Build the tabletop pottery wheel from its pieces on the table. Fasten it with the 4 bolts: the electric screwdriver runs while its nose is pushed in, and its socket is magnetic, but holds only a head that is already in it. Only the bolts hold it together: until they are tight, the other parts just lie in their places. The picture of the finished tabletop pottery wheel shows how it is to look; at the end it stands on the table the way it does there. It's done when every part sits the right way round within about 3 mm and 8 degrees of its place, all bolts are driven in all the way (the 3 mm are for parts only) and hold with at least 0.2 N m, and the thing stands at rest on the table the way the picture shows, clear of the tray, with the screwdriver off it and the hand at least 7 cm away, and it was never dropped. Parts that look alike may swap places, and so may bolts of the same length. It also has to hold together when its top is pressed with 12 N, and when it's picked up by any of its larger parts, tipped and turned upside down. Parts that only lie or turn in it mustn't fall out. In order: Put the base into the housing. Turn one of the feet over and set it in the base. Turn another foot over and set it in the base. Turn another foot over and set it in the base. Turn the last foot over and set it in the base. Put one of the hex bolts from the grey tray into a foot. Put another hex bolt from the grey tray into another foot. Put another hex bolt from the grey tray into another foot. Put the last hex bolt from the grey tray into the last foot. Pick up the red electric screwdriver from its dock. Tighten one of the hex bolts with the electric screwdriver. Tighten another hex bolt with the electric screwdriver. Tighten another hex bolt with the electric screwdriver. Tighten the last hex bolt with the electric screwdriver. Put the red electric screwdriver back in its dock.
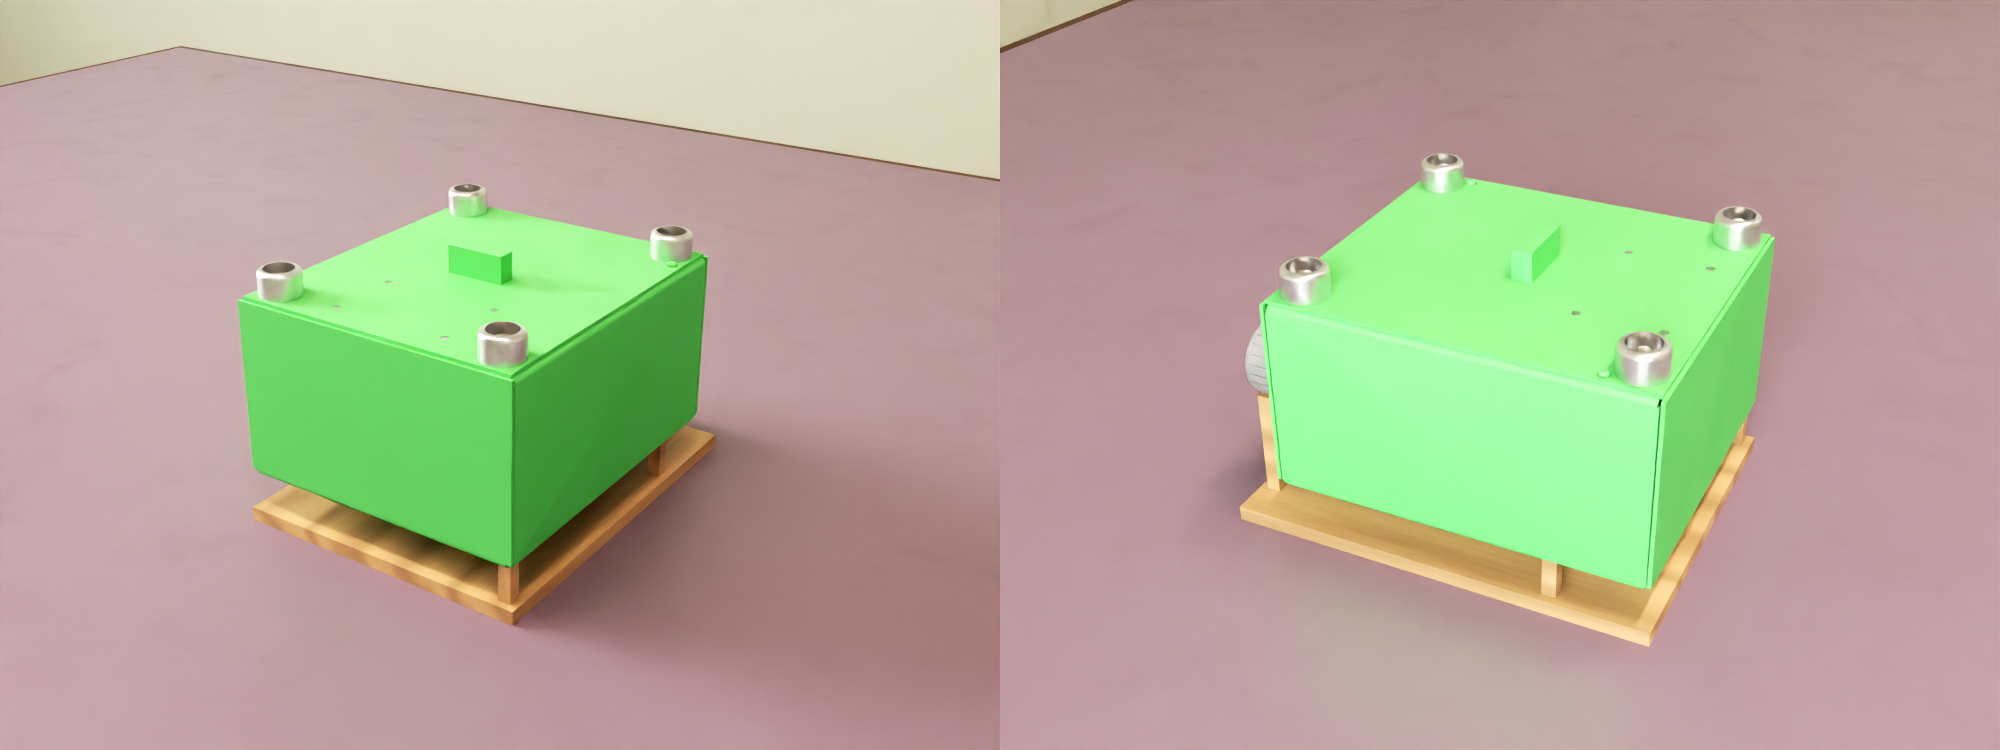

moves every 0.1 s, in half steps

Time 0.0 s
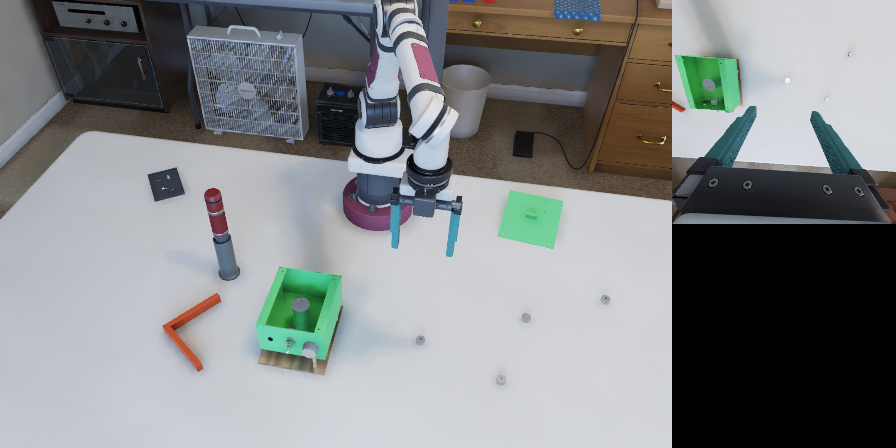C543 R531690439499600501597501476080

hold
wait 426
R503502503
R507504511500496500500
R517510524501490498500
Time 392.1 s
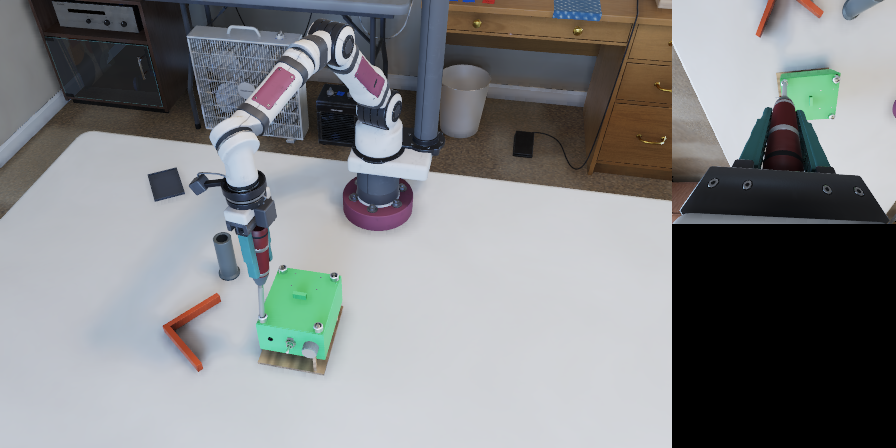C543 R462696436504600494541504591034

hold
hold
hold
hold
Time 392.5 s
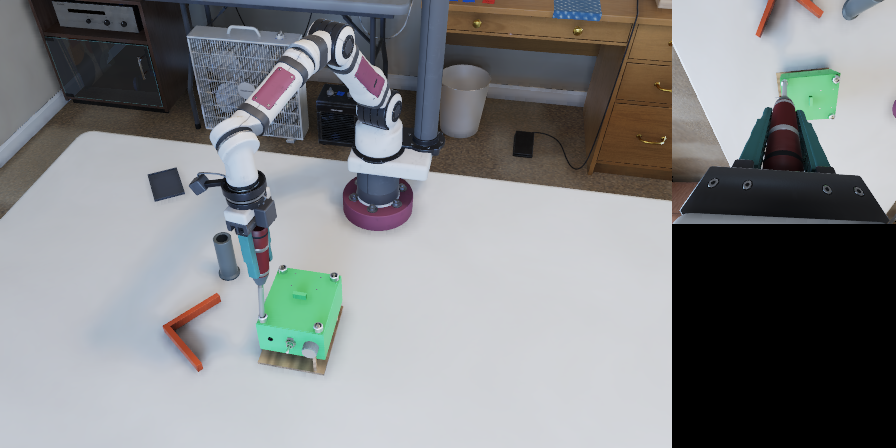C543 R462696436504600494541504591034

hold
hold
hold
hold
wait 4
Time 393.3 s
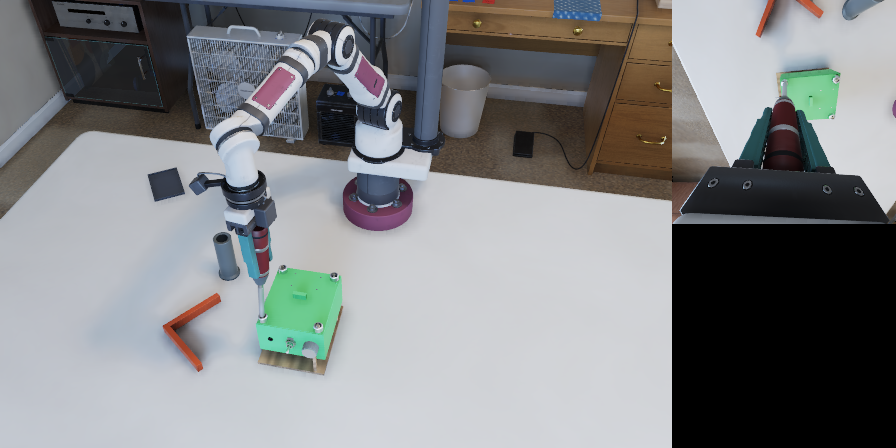C543 R462696436504600494541504591034

hold
hold
hold
R501502498
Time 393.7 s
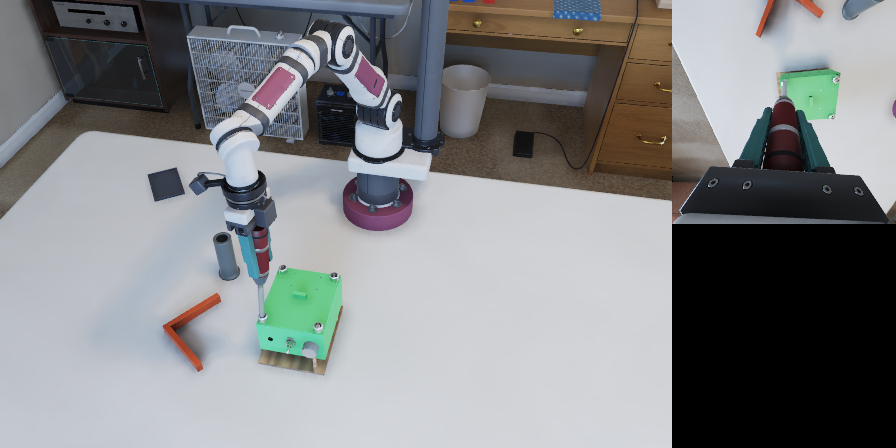C543 R462696436504600494541504591034

R504502498500500500500
R504500498
R504498498
hold
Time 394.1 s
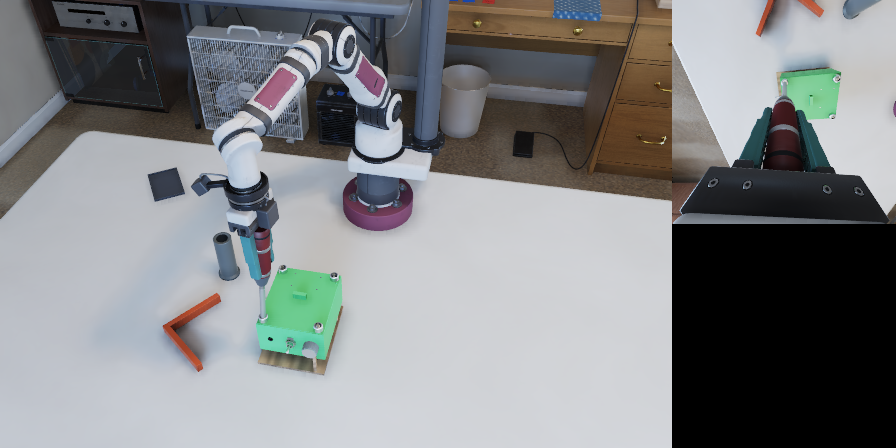C543 R462696436503600494541504591034

hold
hold
hold
hold
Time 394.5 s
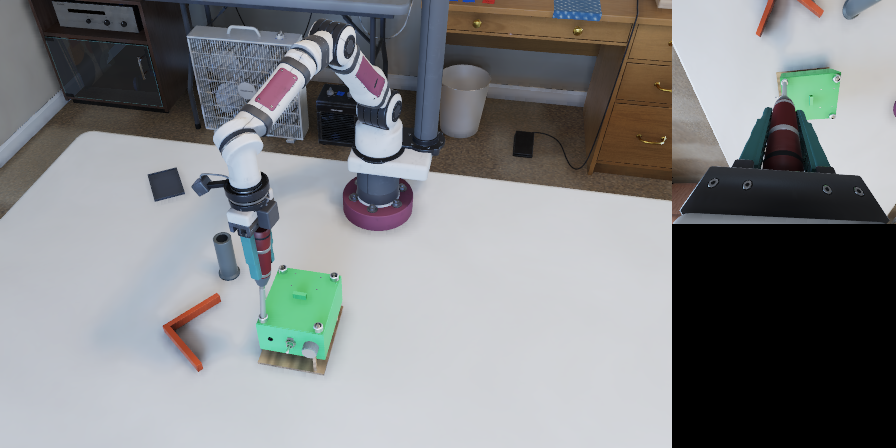C543 R462696436503600494541504591034

R500498500
hold
R497498500
R499500502
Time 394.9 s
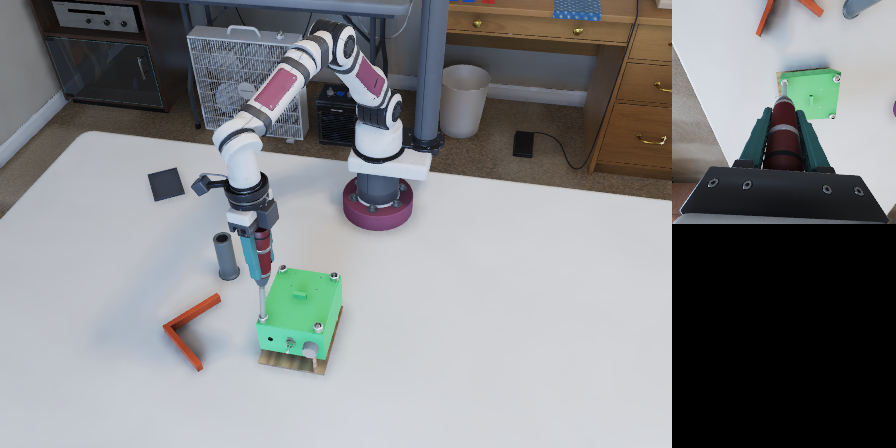C543 R462696436504600494541504591034

R499500502
hold
hold
hold
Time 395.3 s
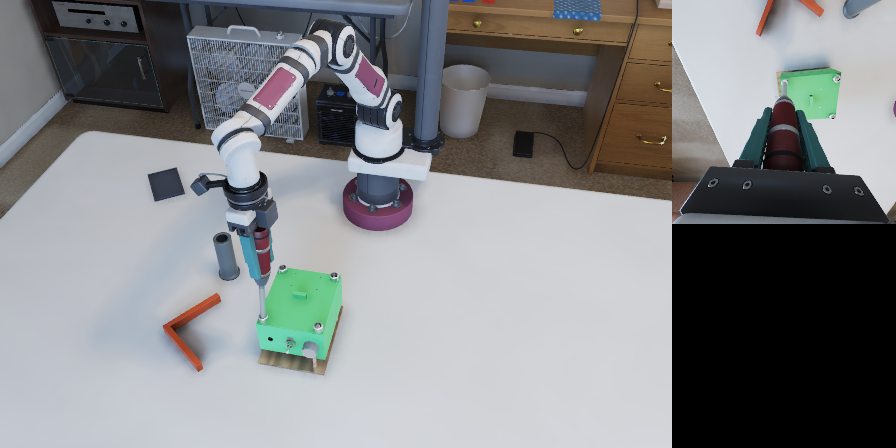C543 R462696436504600494541504591034

hold
hold
hold
hold
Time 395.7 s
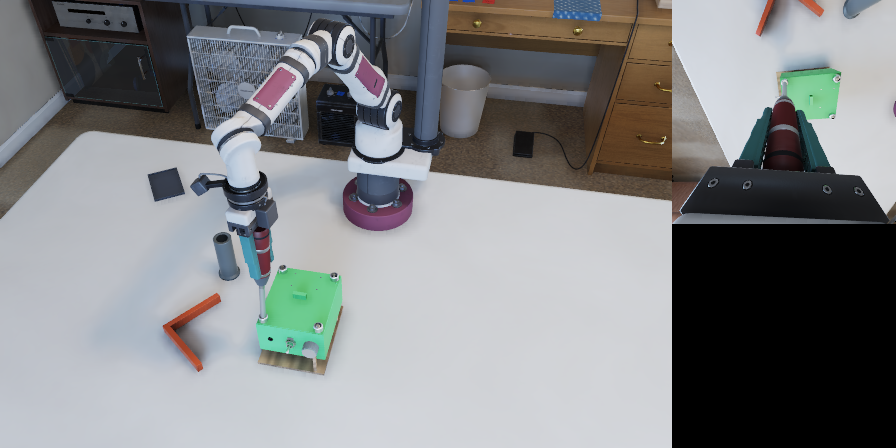C543 R462696436504600494541504591034

hold
hold
hold
hold
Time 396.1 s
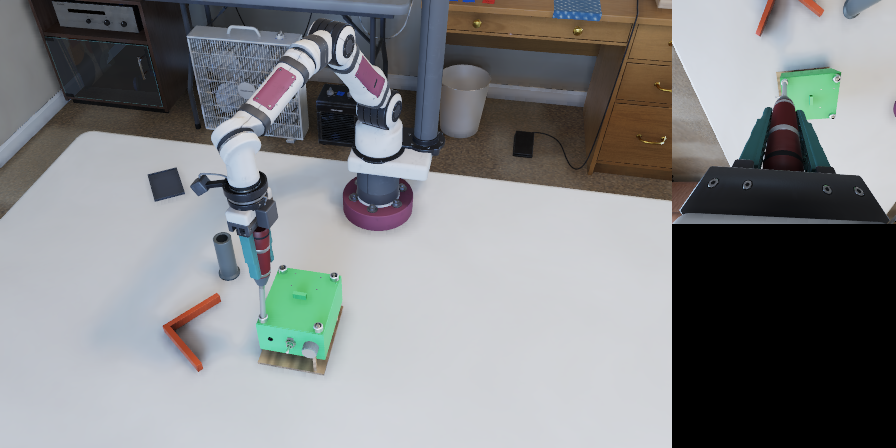C543 R462696436504600494541504591034

hold
hold
hold
hold
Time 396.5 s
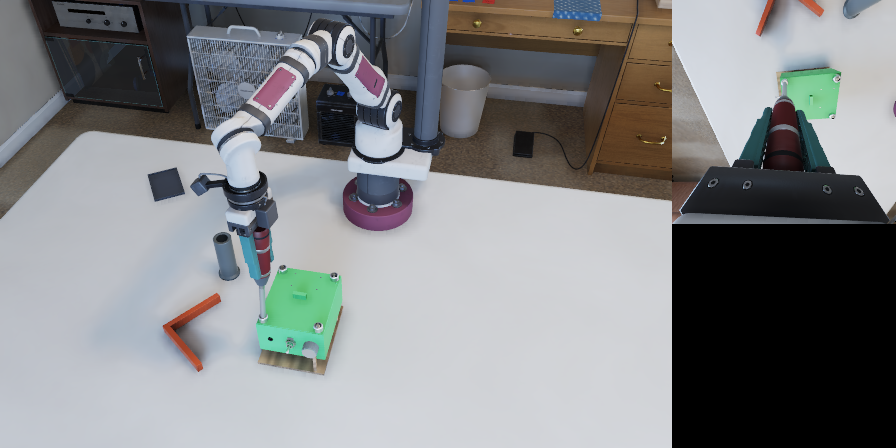C543 R462696436504600494541504591034

R500502500
hold
R500506500
R499508502
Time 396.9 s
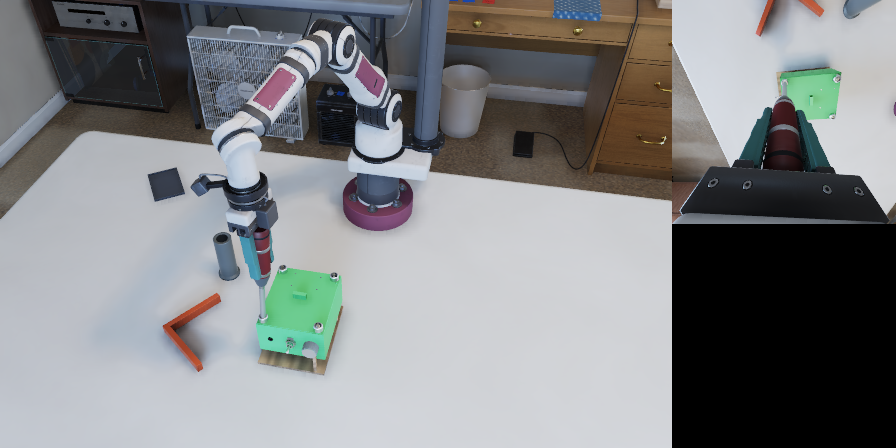C543 R462697436504600494540504591034

R499508502
R499508502
hold
R500506500
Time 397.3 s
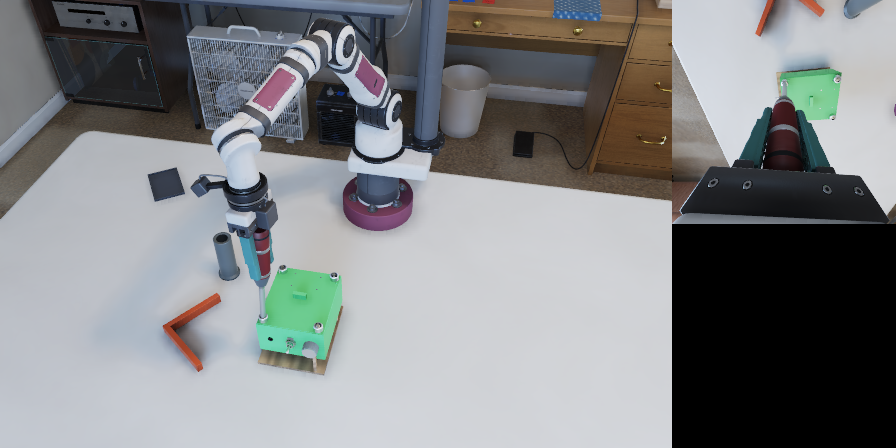C543 R462697436504600494540504591034

hold
hold
hold
hold
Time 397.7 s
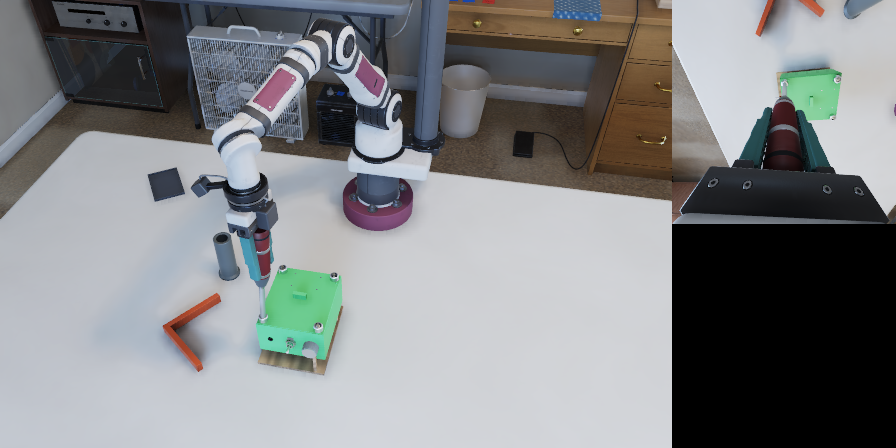C543 R462697436504600494540504591034

R500506500
hold
R498506499
hold
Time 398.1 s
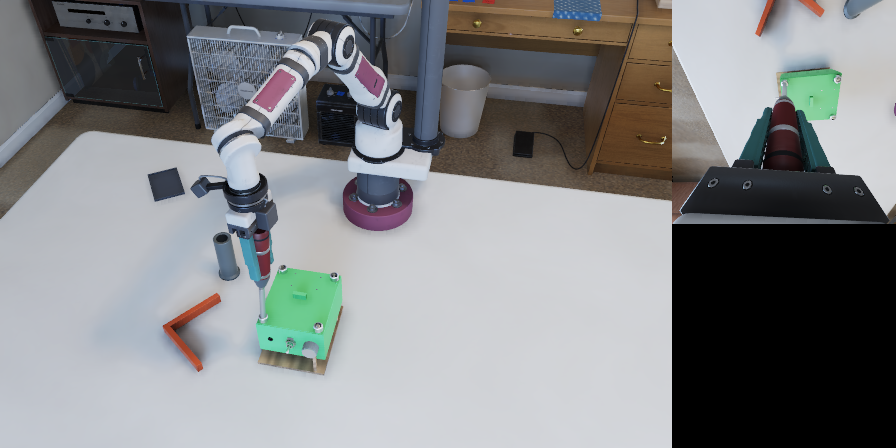C543 R462697436504600494540504591034

R500506500
hold
R500506500
hold
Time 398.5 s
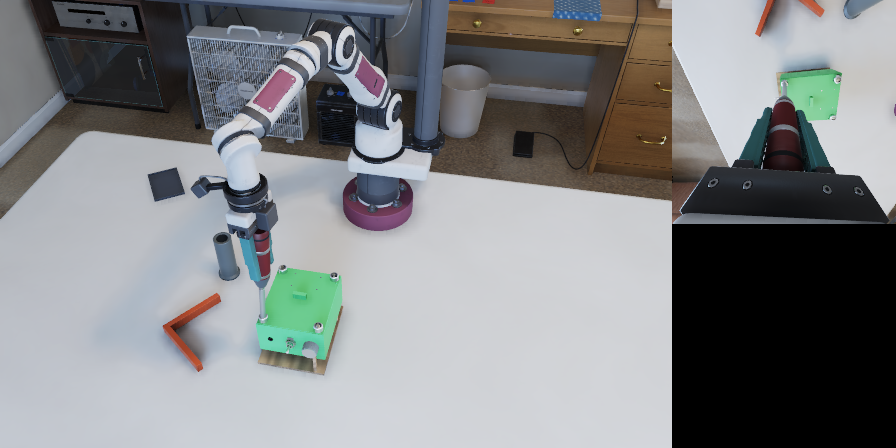C543 R462698436504600494540504591034

hold
hold
R500506500
hold
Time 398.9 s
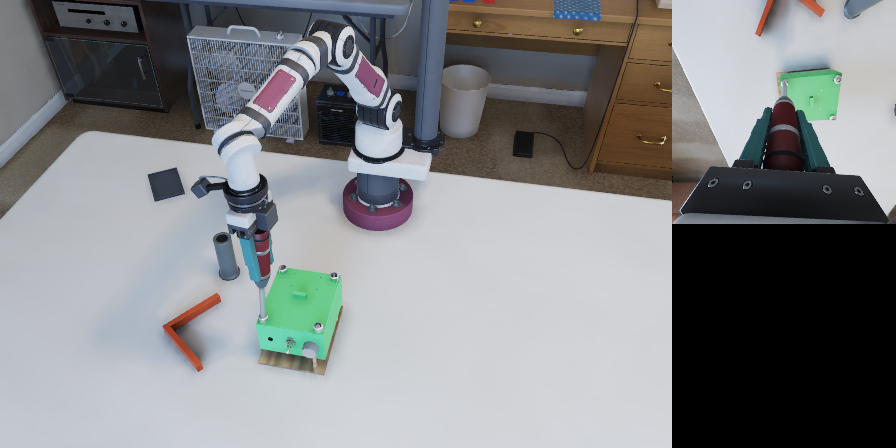C543 R462698436504600494540504591034

R500506500
hold
R500506500
hold
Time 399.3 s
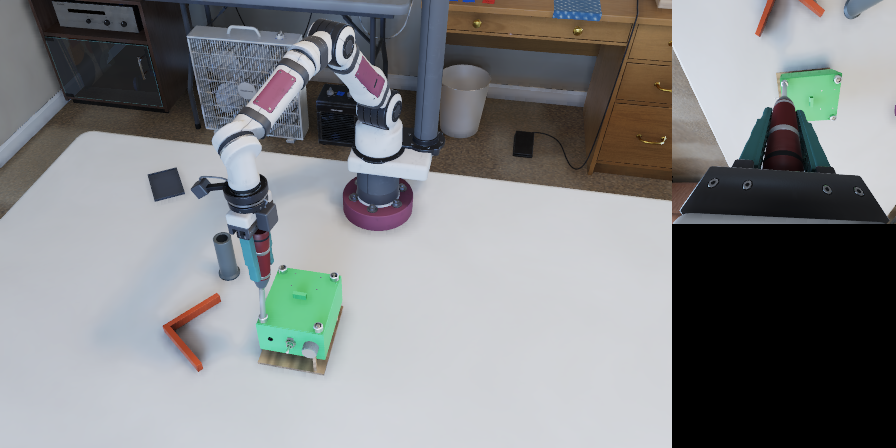C543 R462698436504600494540504591034

hold
hold
hold
R500506500
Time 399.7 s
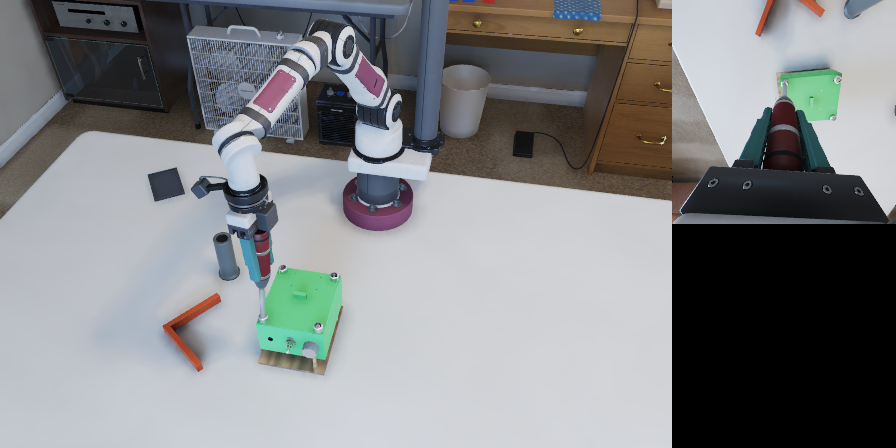C543 R462698436504600494540504591034

hold
hold
R500506500
hold
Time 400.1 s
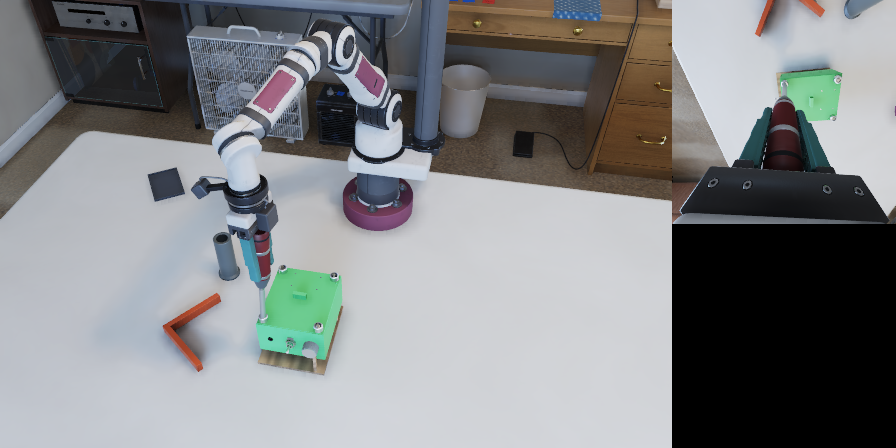C543 R462698436504600494540504591034

R500506500
hold
R500506500
hold
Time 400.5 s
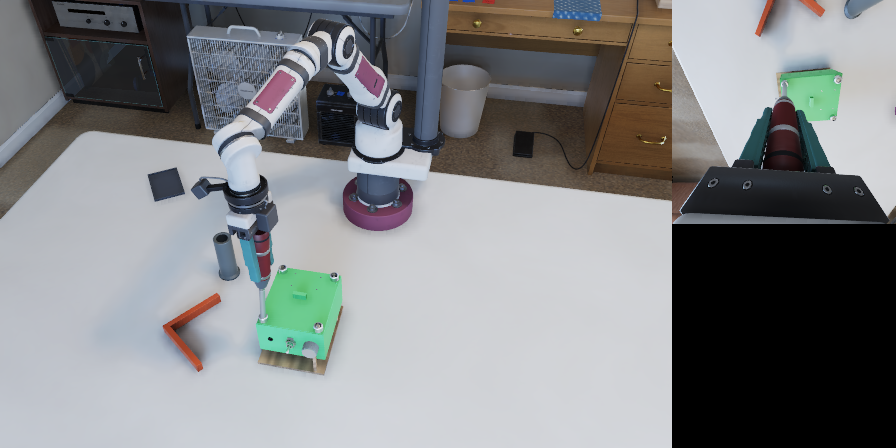C543 R462698436504600494540504591034

R500508500
hold
hold
hold
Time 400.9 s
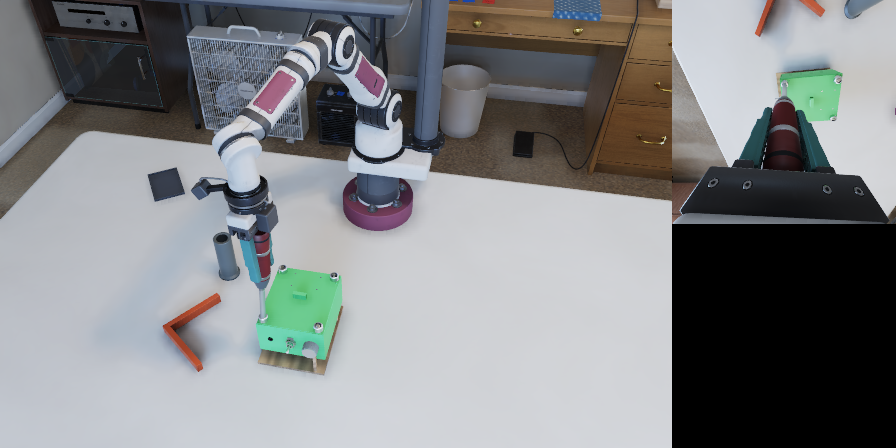C543 R462699436504600494540504591034

hold
hold
hold
hold
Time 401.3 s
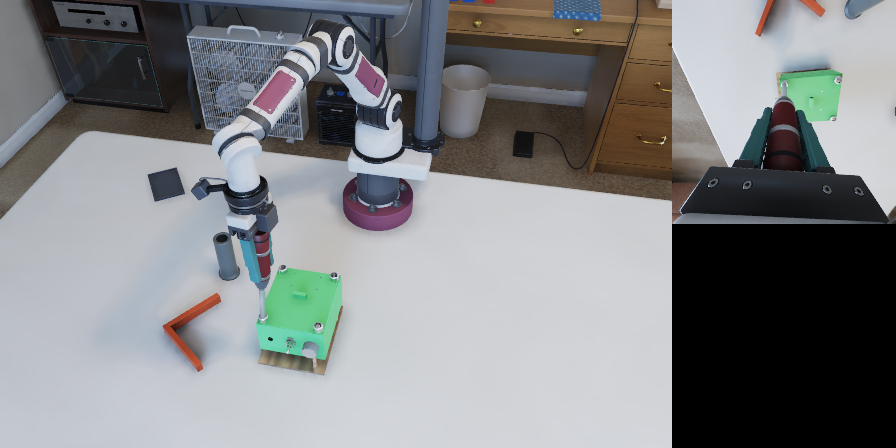C543 R462699436504600494540504592034

hold
hold
hold
hold
